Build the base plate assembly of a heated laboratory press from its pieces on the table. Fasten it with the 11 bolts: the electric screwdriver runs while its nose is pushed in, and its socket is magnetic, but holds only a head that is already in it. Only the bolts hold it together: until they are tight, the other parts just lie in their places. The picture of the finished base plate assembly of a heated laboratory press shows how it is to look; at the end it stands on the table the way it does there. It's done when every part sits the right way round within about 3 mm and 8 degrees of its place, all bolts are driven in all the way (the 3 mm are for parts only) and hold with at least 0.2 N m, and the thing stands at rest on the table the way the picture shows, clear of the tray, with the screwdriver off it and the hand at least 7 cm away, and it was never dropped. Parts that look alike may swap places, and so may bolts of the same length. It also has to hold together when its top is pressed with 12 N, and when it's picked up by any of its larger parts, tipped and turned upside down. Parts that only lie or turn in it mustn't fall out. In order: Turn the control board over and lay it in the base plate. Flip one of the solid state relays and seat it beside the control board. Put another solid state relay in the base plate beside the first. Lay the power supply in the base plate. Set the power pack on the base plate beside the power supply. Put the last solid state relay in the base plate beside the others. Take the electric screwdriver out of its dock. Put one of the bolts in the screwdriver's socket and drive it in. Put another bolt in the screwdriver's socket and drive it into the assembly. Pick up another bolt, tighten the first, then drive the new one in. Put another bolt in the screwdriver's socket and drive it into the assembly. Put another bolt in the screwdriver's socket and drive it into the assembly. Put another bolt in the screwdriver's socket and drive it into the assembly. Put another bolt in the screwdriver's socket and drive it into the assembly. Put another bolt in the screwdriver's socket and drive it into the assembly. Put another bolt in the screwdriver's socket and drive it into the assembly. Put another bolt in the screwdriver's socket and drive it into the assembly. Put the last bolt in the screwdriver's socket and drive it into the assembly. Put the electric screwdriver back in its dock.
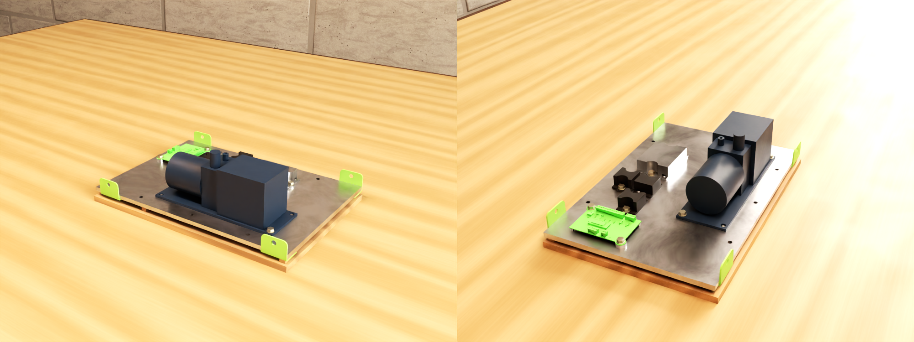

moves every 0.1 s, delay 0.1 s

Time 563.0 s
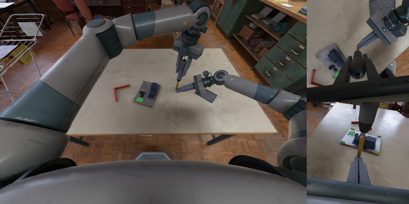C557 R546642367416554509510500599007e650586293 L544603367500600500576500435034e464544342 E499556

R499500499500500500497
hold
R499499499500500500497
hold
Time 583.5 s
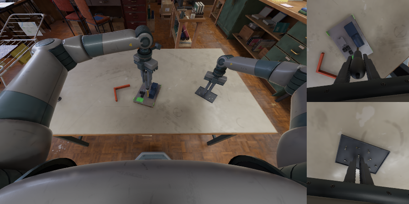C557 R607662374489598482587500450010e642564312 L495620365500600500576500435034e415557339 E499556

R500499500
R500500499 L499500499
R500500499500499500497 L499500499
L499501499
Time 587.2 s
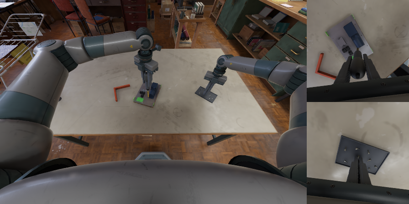C557 R607662375490598482587500451002e641565312 L496622365500600500576500435034e415558339 E499556

L501499499
L501499500
L500499500
L499498499
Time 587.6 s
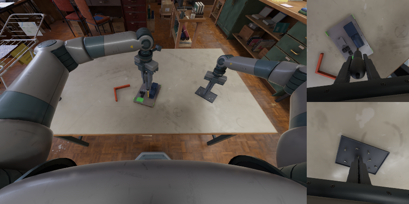C557 R607662375490598482587500451002e641565312 L496622365499600500576501435034e415558339 E499556

hold
hold
L499498499
hold
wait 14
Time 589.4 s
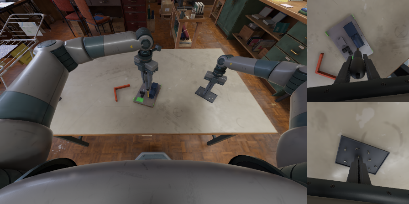C557 R607662375490598482587500451002e641565312 L496623365500600500576500435034e415558339 E499556

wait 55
L499499499
L499502499
L499504499
L499507499
L499506499
L499504499
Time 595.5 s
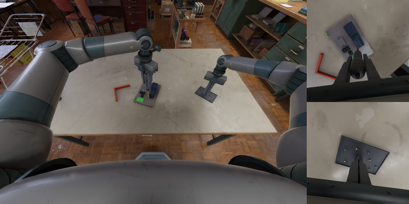C556 R607662375490598482587500451002e641565313 L496623365500600500576500435034e415559339 E499556

hold
L499503499
L499504499
hold
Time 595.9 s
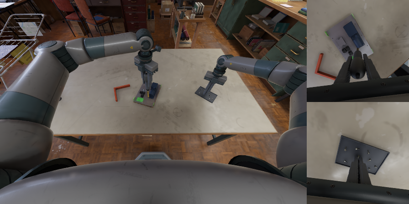C557 R596659370490598482587500451002e631562308 L485621360500600500576500435034e405556334 E499556

hold
hold
L499504499
hold
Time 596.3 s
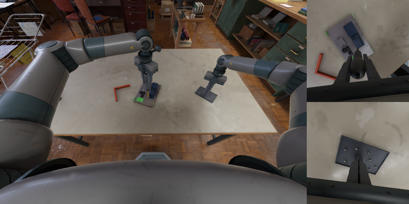C557 R596659370490598482587500451002e631562308 L485621360500600500576500435034e405556334 E499556

hold
L499504499
hold
hold
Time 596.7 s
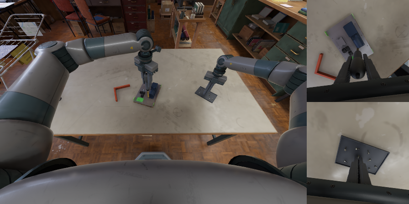C557 R596659370490598482587500451002e631562308 L485621360500600500576500435034e405556334 E499556

L499504499
hold
hold
R499500499 L499504499
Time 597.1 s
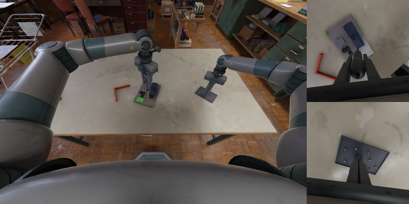C557 R596659370490598482587500451002e631562308 L485621360500600500576500435034e405557334 E499556

hold
L499504499
hold
L499504499
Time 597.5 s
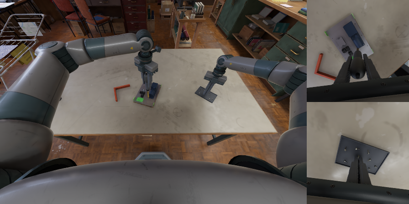C557 R596659370490598482587500451002e631562308 L485621360500600500576500435034e405557334 E499556

hold
L499504499
hold
L499504499
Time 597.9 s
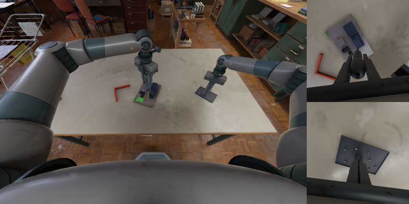C557 R596659370490598482587500451002e631562308 L485622360500600500576500435034e405557334 E499556

hold
hold
hold
hold
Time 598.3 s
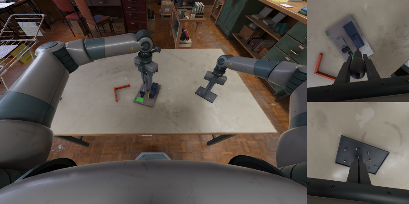C557 R596659370490598482587500451002e631562308 L485622360500600500576500435034e405557334 E499556

hold
hold
Le502519498
hold
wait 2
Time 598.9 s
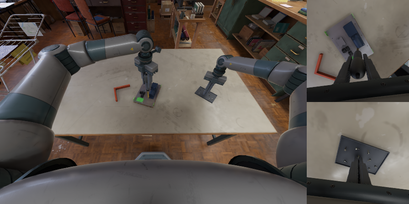C557 R596659370490598482587500451002e631562308 L485622360500600500576500435034e405560333 E499556

hold
hold
hold
hold
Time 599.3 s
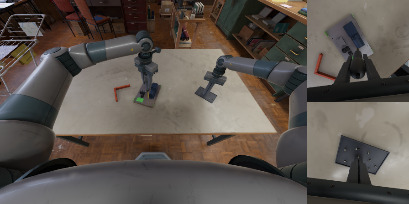C557 R596660370490598482587500451002e631562308 L485622360500600500576500435034e405562333 E499556

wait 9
R499498499500500500490 L499503499
R499490499500499501500 L499500499
R497481499501498502500 L499496499
R492472499503493505500 L499490499
R485469498504489508500 L499484499
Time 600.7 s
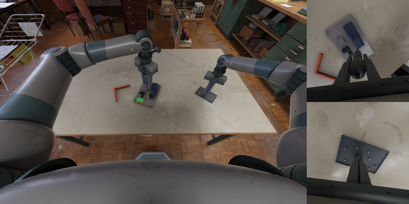C557 R607660375489598482587501451002e642564312 L495625366500600500576500435034e415564339 E499556

R480473497505485511500 L499476499
R478479496506483513500 L500467499
R477487496506482513500 L500464498
R478492496507482513500 L500462498
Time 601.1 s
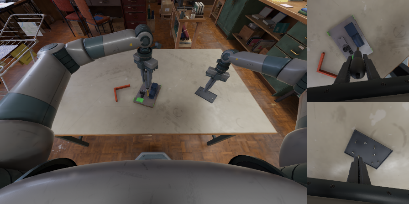C557 R601651374481597485593513465001e645561308 L495618365500600500576500435034e416560339 E499556

R477495497508482513500 L501460499e504471502
R477496496509482513500e505509493 L504460499500501500500e507463502
R477496497510482513500 L513464500500502500500
R478498496510482513500 L522472499500504500500
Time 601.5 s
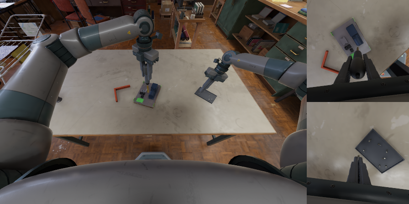C557 R589646371470594488595529489001e643559304 L491602362500600500576500435034e412548336 E499556

R478496497511483513500 L531479501500505500500
R478496497511483513500 L536486501500505500500
R478496497512483512500 L538492501501505499500
R478495497512484512500 L538494500501505499500
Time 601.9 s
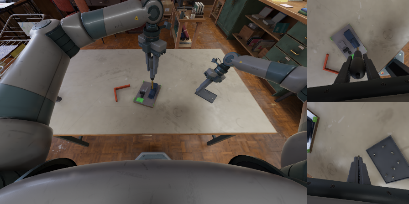C557 R587649372458590492590543511001e649566303 L505598366499600500572500431034e425544342 E499556

R477495496513484512500 L538494499501506499500
R477495495513484512500 L539494499500506499500
R477496495514484511500 L538494500500506500500
R477497496514485511500 L538494501501506500500
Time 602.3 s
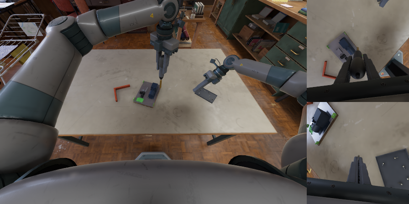C557 R580648371447585496579551535001e651569300 L519597366500600500568500426034e438543343 E499556

R477497497515485511500 L537494501501506500500
R478497496515486511500 L536494500501506499500
R478496496516486511500 L534495499500505499500
R477496496516486511500 L531495499501505499500
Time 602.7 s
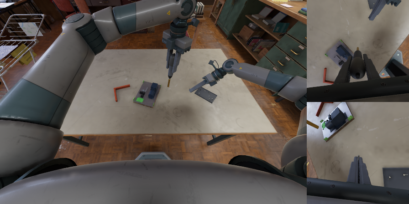C557 R572647371437578499564553557001e651573297 L532595367500600500562500422034e451541343 E499556

R477496496517486510500 L526496500
R477495497517487510500 L521496500501503499500
R478495497518488510500 L515497500
R478495496518488510500 L510497499500502500500
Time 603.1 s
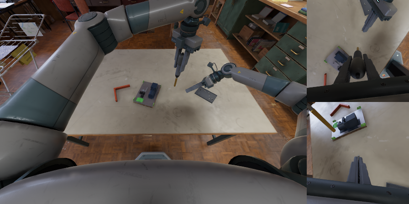C557 R565646370428569502547546575001e651578295 L541594367500600500558500419034e460540342 E499556

R478495496518488510500e498515496 L505497499
R478495496519489510500 L501499498
R478495496519490510500 L499504498
R478495496519490509500 L499509498
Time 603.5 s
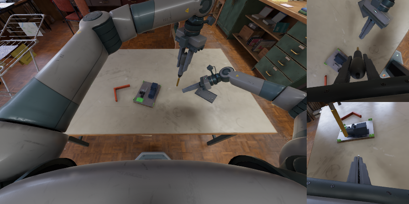C557 R558645369420560505530533589001e651582293 L544594367500600500557500418034e464540342 E499556

R479495496520490509500 L499513498
R479495496520491509500 L499513499
R480495497518492508500 L499509499
R483495497516494507500 L499504499
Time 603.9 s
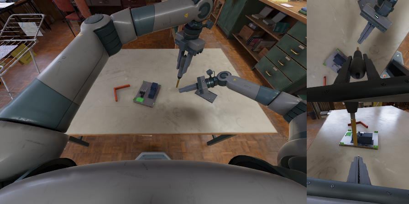C557 R551643368413549508517514598001e650589291 L544598367500600500557500418034e464542342 E499556

R487496498512495505500
R491498498509497504500 L498499499
L499499499
R497499498 L499500499
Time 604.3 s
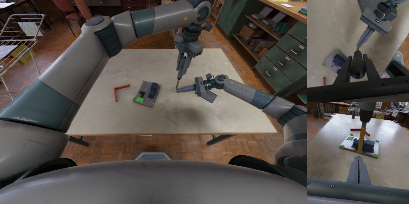C557 R546642368410542509510499599001e649594289 L544599367500600500557500418034e463543342 E499556

hold
hold
R499498499
hold
hold
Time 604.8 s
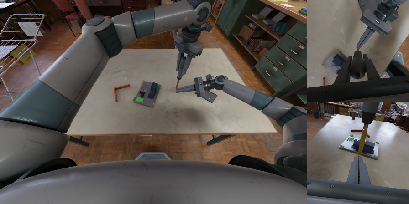C557 R546642367409540510510498599001e649594289 L544600367500600500557500418034e463543342 E499556

R499499499
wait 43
L498499499
L498500498500503500500
L498501498500504500500
L498502498501506500500
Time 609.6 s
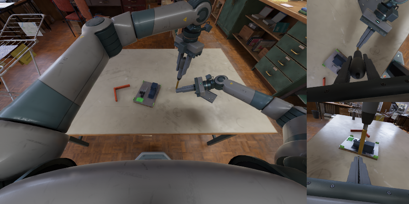C557 R546642367409541510510498599001e648594289 L544600367500600500557500418034e463543342 E499556

L499502498501506500500
L499502498501506500500
L499502497500505500500
L499501498
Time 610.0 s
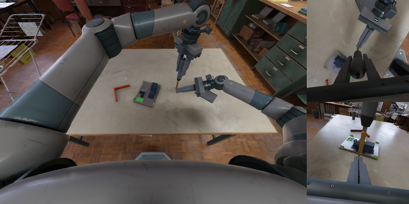C557 R546642367409541510510498599001e649594289 L544601367500600501551501414034e463544342 E499556

L499500499
L499499500
L498499500
L497499499
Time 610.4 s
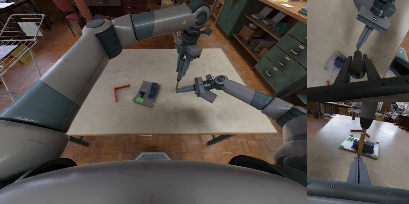C557 R546642368409541510510498599001e648594289 L544602367500600500548500412034e463544342 E499556

L498499497
L499499496
L501499497
L501499499
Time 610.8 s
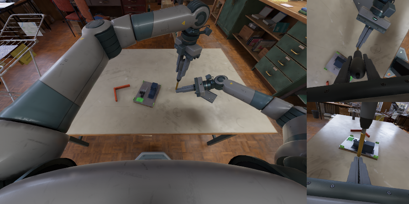C557 R546642367409541510510498600001e648594289 L544602367501600501548500412034e462545342 E499556

L499498501
L497498501
L496498500
L497498498
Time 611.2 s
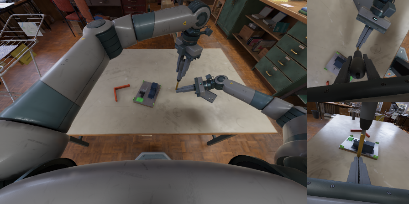C557 R546642368409541510510498599001e648594289 L544603367500600500548500412034e463545342 E499556

L499498497501501500500
L500498497501503501500
L500498498501505501500
L499499499500506501500
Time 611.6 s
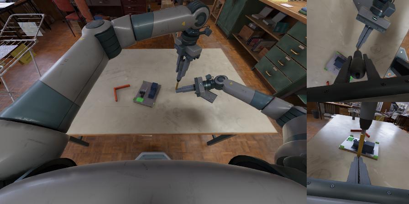C557 R546642367409541510510498599001e649594289 L544603367501600501547500412034e463545342 E499556

L498499499500506500500
hold
L498498499
hold
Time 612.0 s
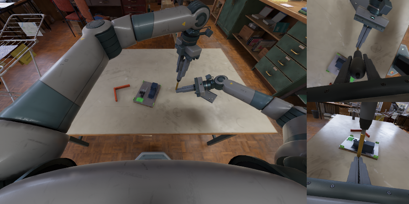C557 R546642367409541510510498599001e648594289 L544603367500600501541501409034e462545342 E499556

hold
hold
hold
hold
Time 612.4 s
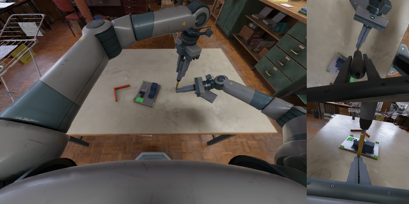C557 R546642368409541510510498599001e648594289 L544603367500600501541500409034e463545342 E499556

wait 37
R499499499501500500514
R499499499501500500508
hold
hold
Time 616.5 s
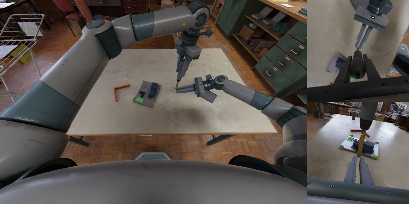C557 R546642368409541510510497599009e649594289 L544603367500600501541501409034e463545342 E499556

hold
hold
hold
hold
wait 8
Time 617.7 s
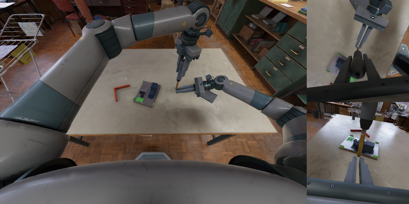C557 R546642368409541510510497599009e648595289 L544603367500600501541501409034e463545342 E499556

hold
hold
hold
hold
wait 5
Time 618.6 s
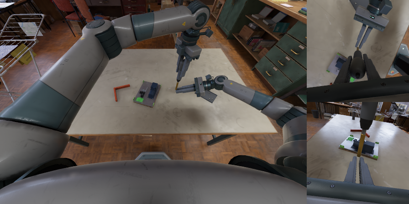C557 R546642368409541510510497599009e648595289 L544603367500600501541501409034e463545342 E499556

hold
hold
hold
hold
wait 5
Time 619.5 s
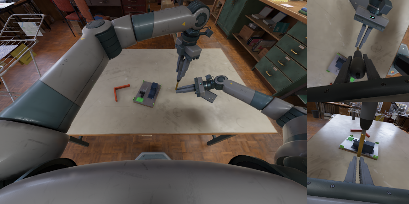C557 R546642368409541510510497599009e648595289 L544603367500600501541501409034e463545342 E499556

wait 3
R503499498499500500500
R510501498
R516502498496501499500
R520502498491504497500
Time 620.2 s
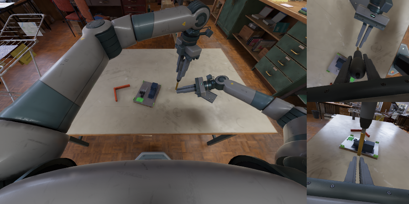C557 R548643367409541510510498599009e649594288 L544603367500600501541501409034e463545342 E499556

R520501499486506496500 L499496499
R519501500482508495500 L498493499
R516501500481509494500 L495490500
R516501500480510494500 L489488501
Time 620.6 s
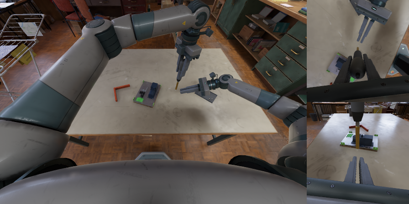C557 R554643367412546509517514598009e651591288 L544602367500600501541501409034e463544342 E499556

R516501499480510493500 L481490503
R517501500480511493500 L473493504
R517501500480511493500 L466496505
R517500501481512493500e503483507 L463497505
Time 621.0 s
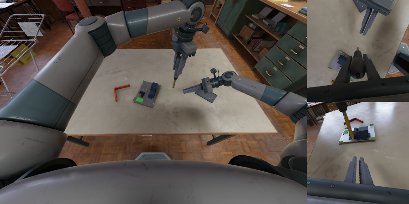C557 R560644368416554507530534589009e653585289 L538600368500600501541501409034e458543343 E499556

R517500500481512493500 L461497506499500500500
R516500500482513493500 L461497506
R516500500482513493500 L461497507
R516500500482513493500 L462498506
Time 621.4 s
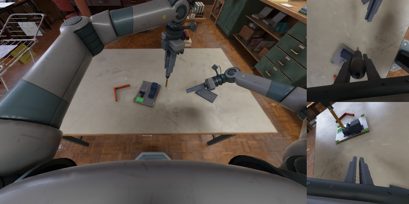C557 R566644368422562506545550574009e655579290 L525599371500600500541500409034e446543343 E499556

R517500500482514493500 L461498506
R517500499482514493500 L461498506
R517500499483515493500 L461497506
R517500499483515493500 L461498506
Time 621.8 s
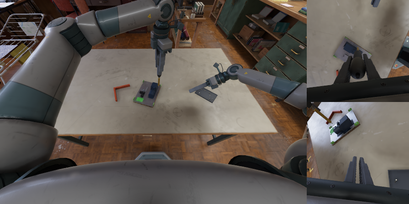C557 R572645368428569504560559554009e655575291 L512599373500600500541500409034e435544343 E499556

R517500500484515493500 L461498505
R517501500484515492500 L461498505
R517501500485516492500 L462498504
R517500499485516492500 L463500504
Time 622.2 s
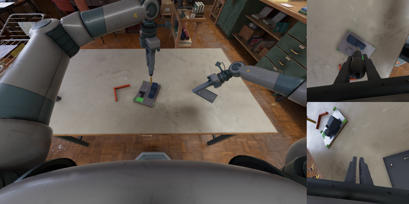C557 R578645368435576502573562530009e656571292 L500599376500600500541500409034e424544341 E499556

R518500500485517492500 L466504504
R518499500485517492500 L472509504
R518500500486517492500e497489508 L480514503
R517500500487517492500 L487518501
